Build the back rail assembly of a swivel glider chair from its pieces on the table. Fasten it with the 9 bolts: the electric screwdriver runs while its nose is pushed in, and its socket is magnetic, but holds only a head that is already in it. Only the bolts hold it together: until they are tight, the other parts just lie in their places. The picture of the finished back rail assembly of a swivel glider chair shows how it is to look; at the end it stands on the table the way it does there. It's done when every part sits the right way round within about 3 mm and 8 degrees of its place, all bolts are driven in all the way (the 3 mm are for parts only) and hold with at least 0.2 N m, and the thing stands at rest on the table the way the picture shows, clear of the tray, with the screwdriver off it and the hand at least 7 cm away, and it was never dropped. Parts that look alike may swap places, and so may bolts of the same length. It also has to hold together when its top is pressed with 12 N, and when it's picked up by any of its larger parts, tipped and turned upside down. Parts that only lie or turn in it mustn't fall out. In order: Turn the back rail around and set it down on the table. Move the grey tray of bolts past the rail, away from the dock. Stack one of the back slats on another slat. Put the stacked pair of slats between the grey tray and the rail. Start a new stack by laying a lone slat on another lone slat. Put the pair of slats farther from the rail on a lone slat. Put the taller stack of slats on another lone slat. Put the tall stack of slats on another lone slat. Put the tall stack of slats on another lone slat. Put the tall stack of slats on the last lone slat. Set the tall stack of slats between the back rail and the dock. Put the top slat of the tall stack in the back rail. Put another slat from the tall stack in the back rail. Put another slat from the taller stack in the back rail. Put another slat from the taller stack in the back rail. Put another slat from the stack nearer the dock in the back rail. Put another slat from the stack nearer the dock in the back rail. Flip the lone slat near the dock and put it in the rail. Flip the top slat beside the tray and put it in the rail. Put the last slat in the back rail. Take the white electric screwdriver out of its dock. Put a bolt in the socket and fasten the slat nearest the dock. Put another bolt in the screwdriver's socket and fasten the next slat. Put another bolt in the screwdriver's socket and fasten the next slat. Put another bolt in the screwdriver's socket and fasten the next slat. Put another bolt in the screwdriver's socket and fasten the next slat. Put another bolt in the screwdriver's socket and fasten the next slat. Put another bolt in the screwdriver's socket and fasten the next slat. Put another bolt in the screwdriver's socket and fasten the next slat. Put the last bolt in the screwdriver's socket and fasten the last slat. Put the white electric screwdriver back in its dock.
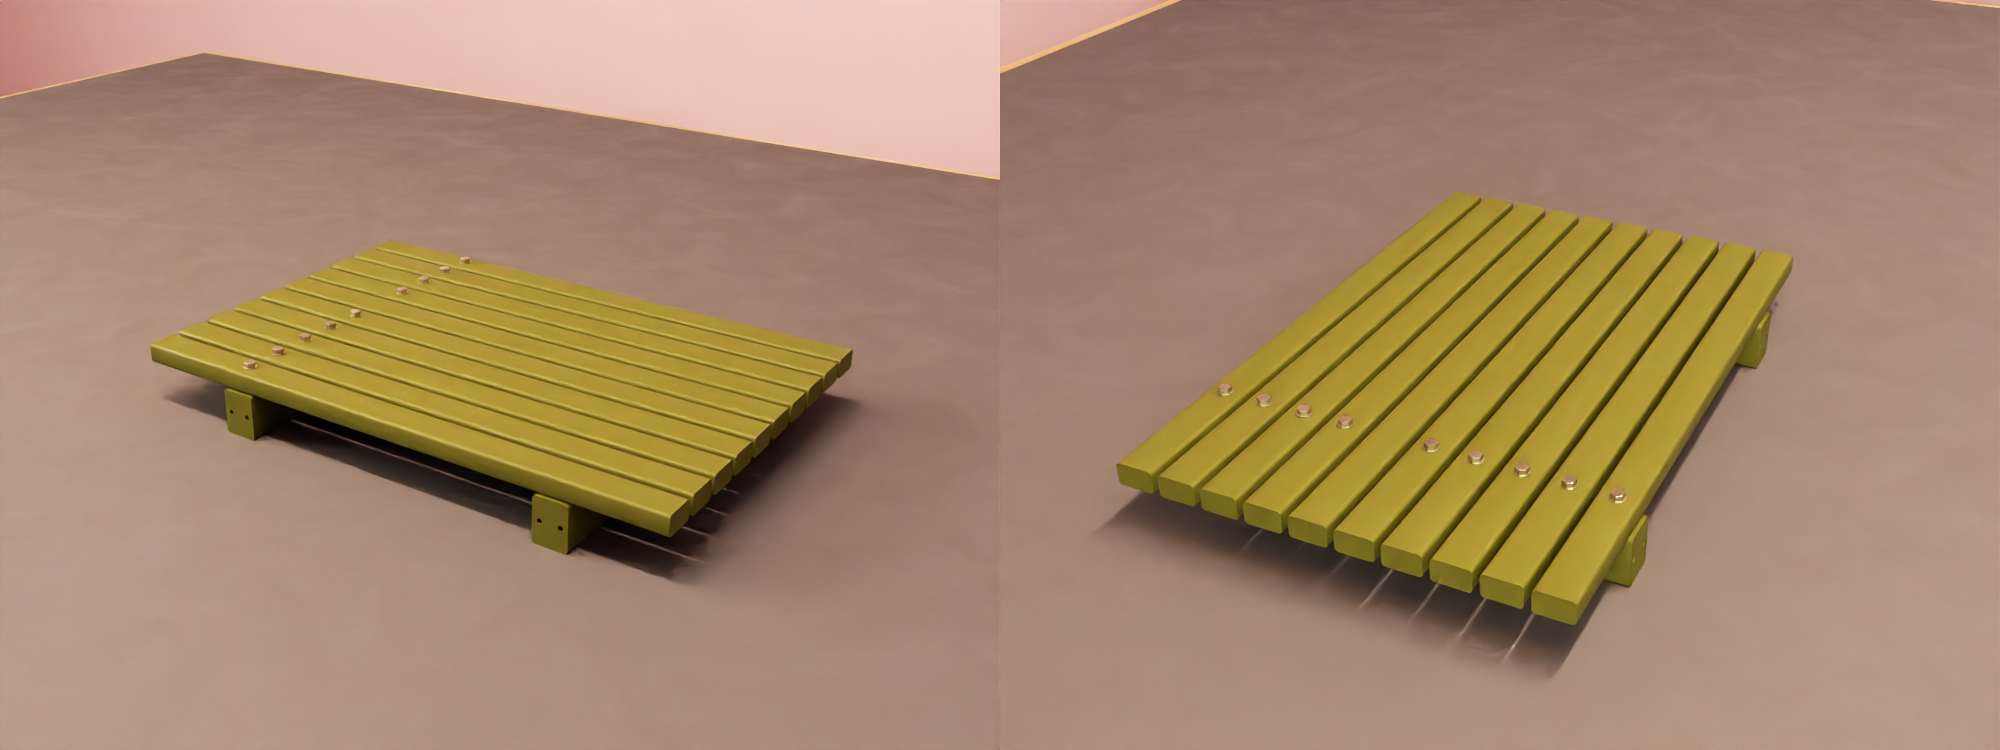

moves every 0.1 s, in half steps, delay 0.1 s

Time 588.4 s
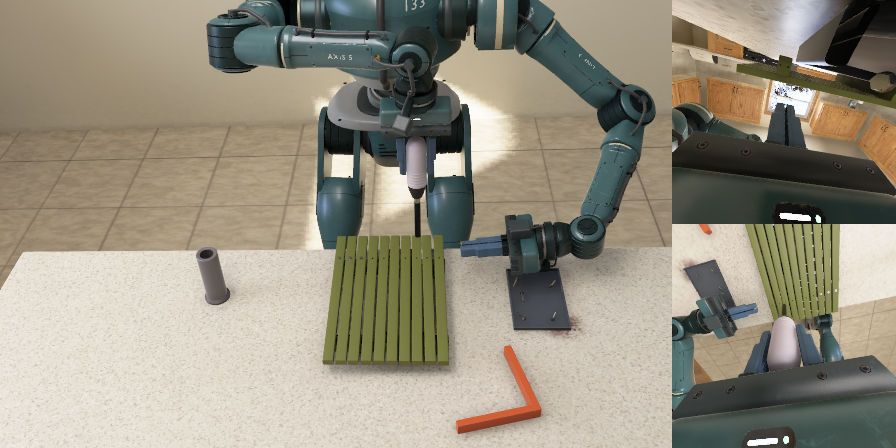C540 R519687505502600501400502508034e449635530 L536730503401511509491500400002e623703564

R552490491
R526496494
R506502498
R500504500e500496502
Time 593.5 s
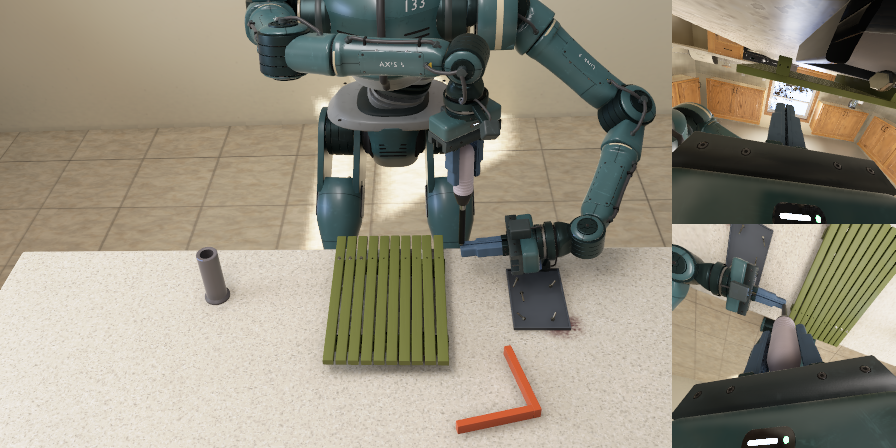C540 R536691502501600501415502447034e466640530 L536730503401511509491500400001e623703564

R500500500500570500500e502490502
R500500500500588500500
R500500500500590500500
R500500500500590500500e500488504
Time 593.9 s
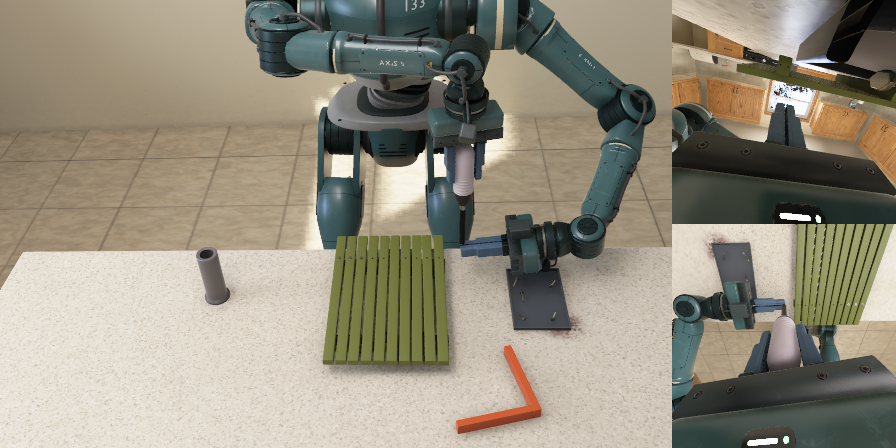C540 R536691503502600501400502495034e466639530 L536730503401511509491500400002e623703564

R500500500500590500500
R500498502500590500500
R500498502500574500500
R500498500500506498500e498496500
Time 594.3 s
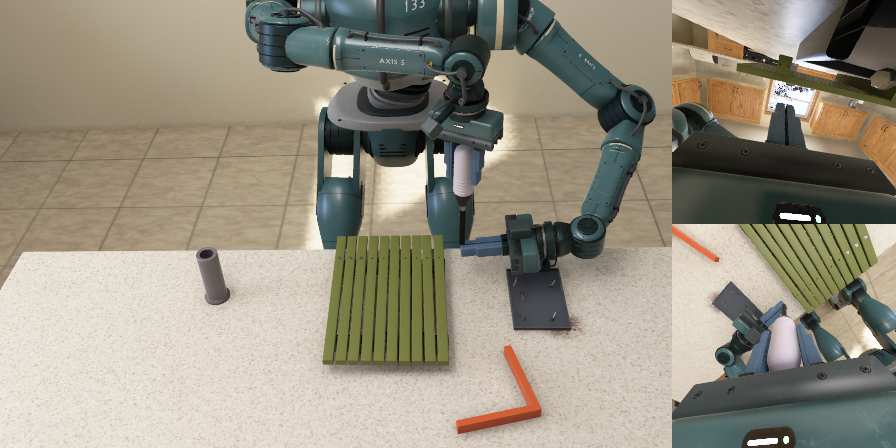C540 R536691503502600500419502559034e467637531 L536730503401511509491500400001e623703564

R502500500500440498500
R502500500500414500500
R500500500500408500500e500510498
R500500502500404498500
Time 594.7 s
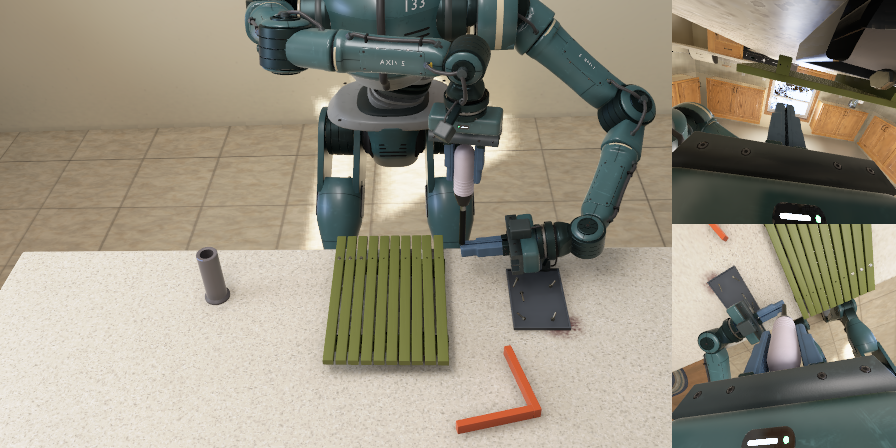C540 R536691503502600500402502520034e467638531 L536730503401511509491500400001e623703564

R500498502500412498500
R500498500500446500500
R500498500
hold
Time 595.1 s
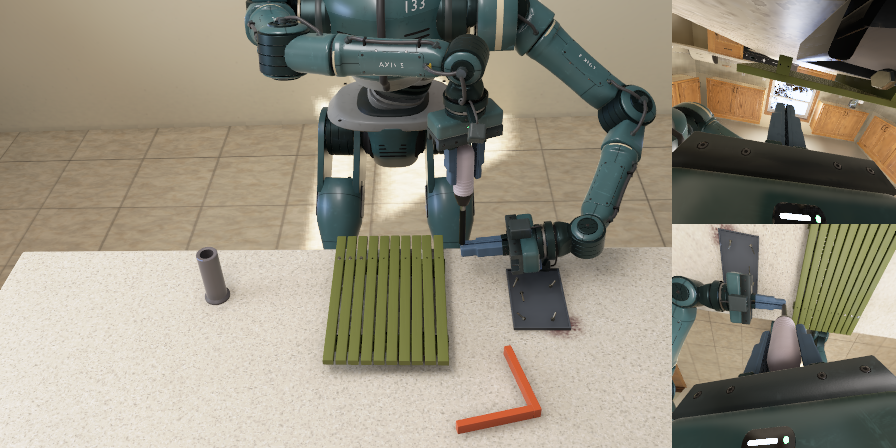C540 R536691503502600501405502470034e466640530 L536730503401511509491500400001e623703564

hold
hold
hold
hold
hold
hold
hold
hold
hold
hold
R500496500
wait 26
R500498502 L500502500500500500515
